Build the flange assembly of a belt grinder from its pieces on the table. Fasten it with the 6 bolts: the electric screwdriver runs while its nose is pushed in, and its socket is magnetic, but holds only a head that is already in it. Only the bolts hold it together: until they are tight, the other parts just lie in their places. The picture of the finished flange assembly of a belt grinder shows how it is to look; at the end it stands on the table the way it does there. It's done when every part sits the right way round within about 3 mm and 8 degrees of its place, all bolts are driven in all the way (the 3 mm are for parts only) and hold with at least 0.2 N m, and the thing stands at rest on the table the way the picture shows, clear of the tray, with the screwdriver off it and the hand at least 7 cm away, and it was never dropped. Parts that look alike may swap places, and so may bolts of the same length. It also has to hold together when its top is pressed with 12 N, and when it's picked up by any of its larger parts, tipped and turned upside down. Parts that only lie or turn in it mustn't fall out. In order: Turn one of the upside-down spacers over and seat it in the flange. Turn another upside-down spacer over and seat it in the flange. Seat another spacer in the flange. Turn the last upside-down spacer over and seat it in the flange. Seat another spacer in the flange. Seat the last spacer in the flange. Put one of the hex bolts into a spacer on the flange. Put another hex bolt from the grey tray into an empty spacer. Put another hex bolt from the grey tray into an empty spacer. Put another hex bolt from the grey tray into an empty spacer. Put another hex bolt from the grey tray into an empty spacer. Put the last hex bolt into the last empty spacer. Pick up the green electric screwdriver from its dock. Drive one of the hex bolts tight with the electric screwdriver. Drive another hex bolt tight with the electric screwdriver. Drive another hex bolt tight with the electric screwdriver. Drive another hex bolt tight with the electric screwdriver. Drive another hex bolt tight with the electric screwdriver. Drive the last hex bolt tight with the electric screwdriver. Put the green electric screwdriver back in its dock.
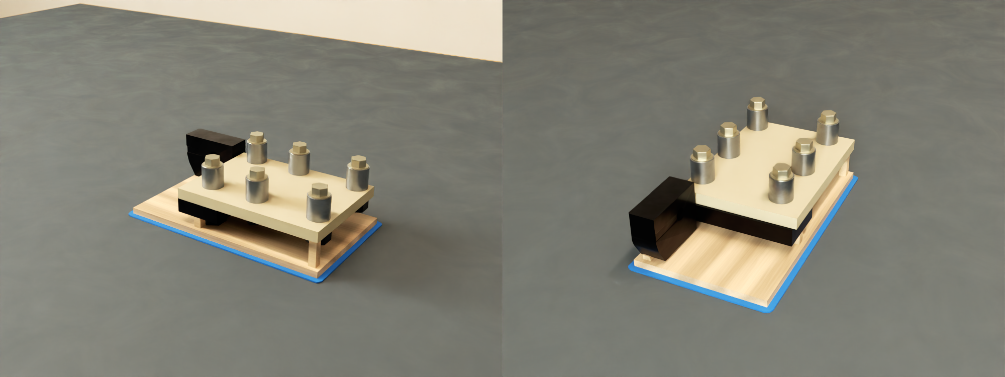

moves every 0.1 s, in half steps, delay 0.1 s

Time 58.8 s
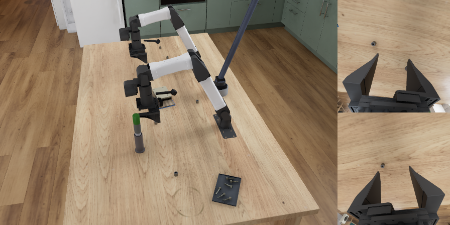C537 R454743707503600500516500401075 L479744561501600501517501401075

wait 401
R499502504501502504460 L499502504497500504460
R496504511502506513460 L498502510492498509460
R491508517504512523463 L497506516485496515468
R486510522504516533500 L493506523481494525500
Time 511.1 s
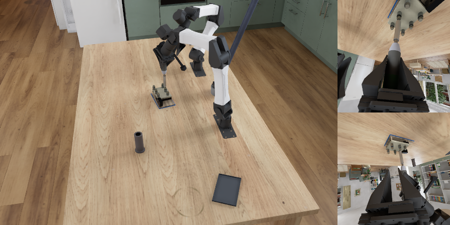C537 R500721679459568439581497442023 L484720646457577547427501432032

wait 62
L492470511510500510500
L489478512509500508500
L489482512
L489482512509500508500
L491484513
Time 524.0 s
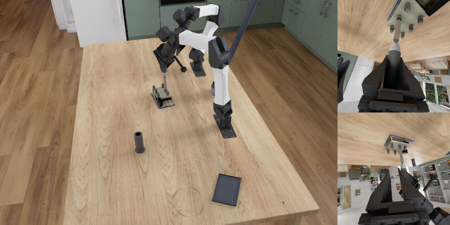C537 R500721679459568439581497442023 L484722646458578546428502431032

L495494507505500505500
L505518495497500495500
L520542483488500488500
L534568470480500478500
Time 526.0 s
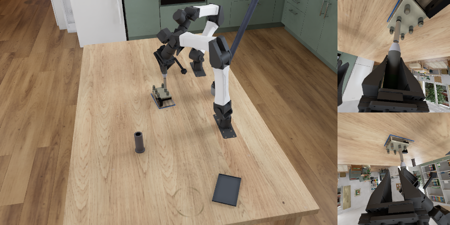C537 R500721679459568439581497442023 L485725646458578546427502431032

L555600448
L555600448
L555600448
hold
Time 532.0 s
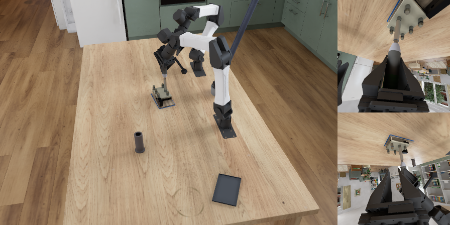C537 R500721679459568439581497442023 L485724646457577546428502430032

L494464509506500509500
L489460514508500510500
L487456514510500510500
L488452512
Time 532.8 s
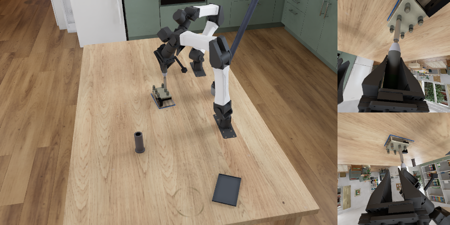C537 R500721679459568439581497442023 L485722646456577546428501430032

L491466506
L490462510
L488464512
L486468511
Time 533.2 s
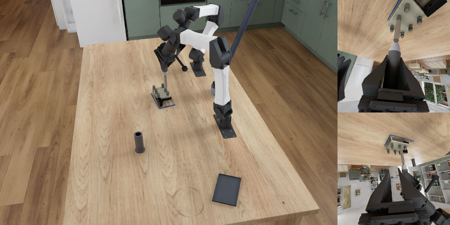C537 R500721679459568439581497442023 L485720645457578546428501430032

hold
hold
hold
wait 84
L487468516507496507500
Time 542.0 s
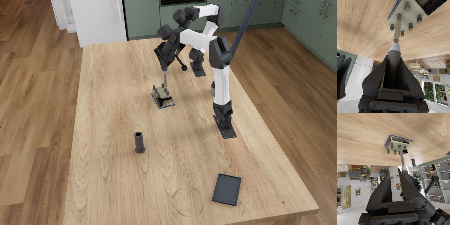C537 R500721679459568439581497442023 L485720645457578546428501430032

L485464524507490507500
L479462533509482506500
L478466542509476506500
L477470546509472506500
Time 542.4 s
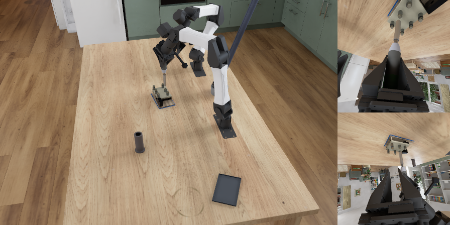C537 R500721679459568439581497442023 L484718648454578542435502424032

L477474546509470508500
L480476541509474508500
L480478539511478508500
L481478535510482510500
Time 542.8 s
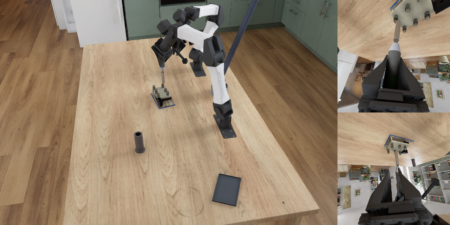C537 R500721679459568439581497442023 L481718654447578533449502414032

L482478531512486511500
L486474522512490511500
L489470514
L492470511
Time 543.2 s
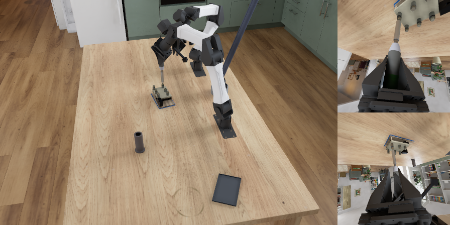C537 R500721679459568439581497442023 L480719656444577530456503410032

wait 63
L490474510
L488478510508500510500
L488480510
L490478510508502510500
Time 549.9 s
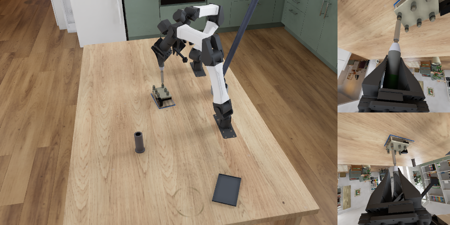C537 R500721679459568439581497442023 L480719656444577530457503410032

hold
L491474513
L489472512508500510500
L488470510
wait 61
L490472510
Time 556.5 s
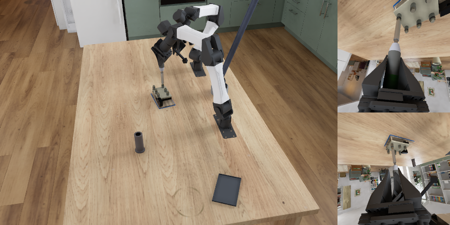C537 R500721679459568439581497442023 L480720656444578530456503410032

L490476510
L488478510
L488478510506500509500
L490476510
L488478510
L488480510
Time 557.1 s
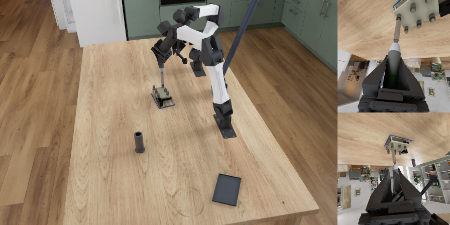C537 R500721679459568439581497442023 L480721657444578529456502410032

hold
L490480510
hold
hold
hold
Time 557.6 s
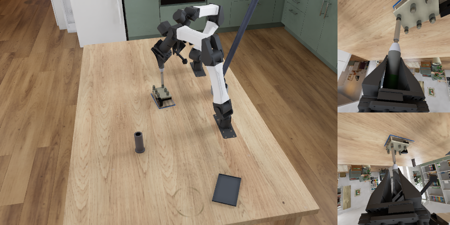C537 R500721679459568439581497442023 L480722657444578529456502410032

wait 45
L490478508509498508500
L493476507509496506500
L494476511
L491474513511498508500
L489474512
L491476515
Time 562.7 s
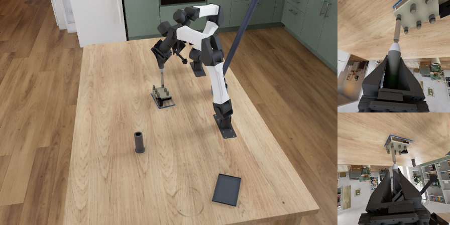C537 R500721679459568439581497442023 L480722657444578529457503410032

L489478512
L489478512
L491480513
L491482513
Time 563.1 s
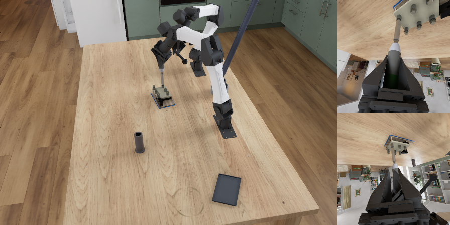C537 R500721679459568439581497442023 L480722657444578529457503410032

L500502502502500500500
L512530490492500490500
L526558481483502482500
L539584469474502475500
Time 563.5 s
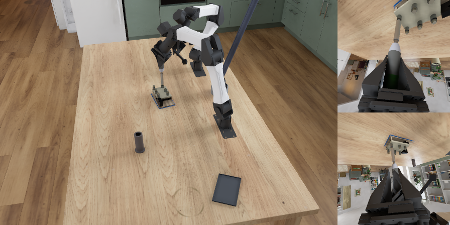C537 R500721679459568439581497442023 L480723657444577530457503410032

L546600460469502470500
L554608453464502465500
L554610451464502465500
hold
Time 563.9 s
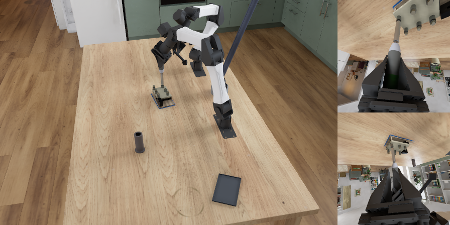C537 R500721679459568439581497442023 L481724657445578529457503410032

L553610455
hold
hold
hold
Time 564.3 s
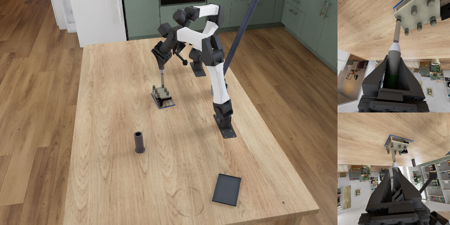C537 R500721679459568439581497442023 L481724657445578529457503410032

hold
L552606451
hold
L552606453
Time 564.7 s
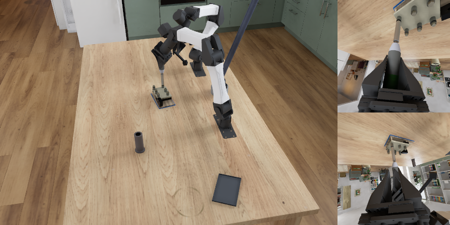C537 R500721679459568439581497442023 L481725657445578529457503410032

hold
L552606451
L552606451
hold
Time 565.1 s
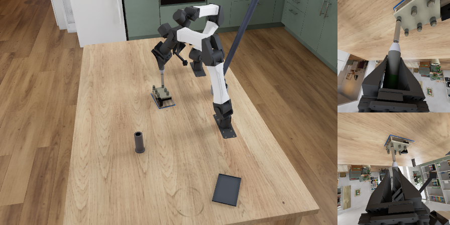C537 R500721679459568439581497442023 L481725657445578529457503410032

L552608451
hold
hold
hold
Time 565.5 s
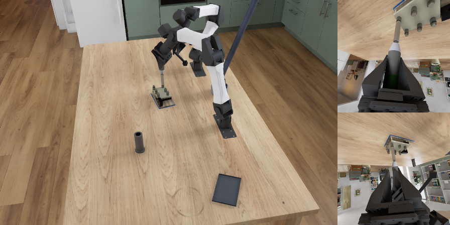C537 R500721679459568439581497442023 L481725657445578529457503410032

hold
L552606451
hold
hold
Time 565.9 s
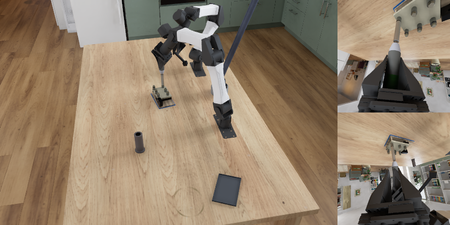C537 R500721679459568439581497442023 L481726657445578529457503410032

hold
hold
hold
hold
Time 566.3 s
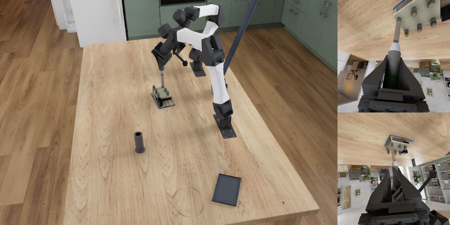C537 R500721679459568439581497442023 L481726657445578529457503410032

hold
hold
hold
hold
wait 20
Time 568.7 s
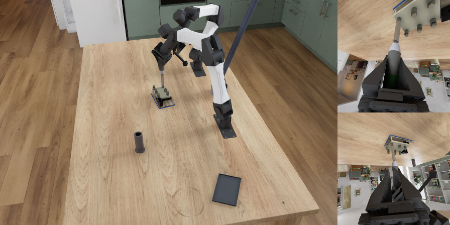C537 R500721679459568439581497442023 L481726657445578529457503410032

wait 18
L547592456467504469500
L539570465472502474500
L532550474479502482500
L524528482486502487500
L514506491495500495500
L506478499501500504500
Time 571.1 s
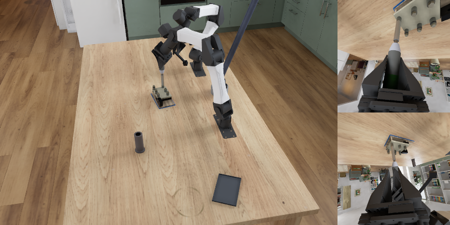C537 R500721679459568439581497442023 L481725657444577529458503409032

L498466508507500507500
L492462511508500510500
L489460514510500510500
L489456514
L489452514
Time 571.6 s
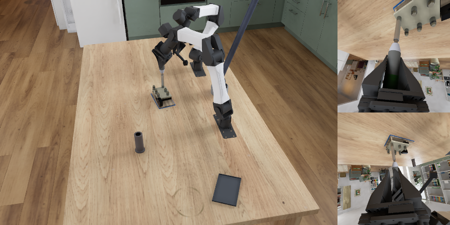C537 R500721679459568439581497442023 L480724657443577528458503409032

L491452513510500510500
L492452511510500510500
L493452507509500508500
L493450507
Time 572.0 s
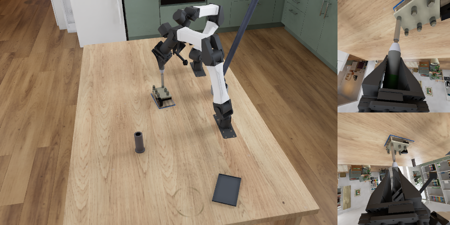C537 R500721679459568439581497442023 L480724657443577528458502409032

L495452507509500508500
L493460507
L493464507
hold
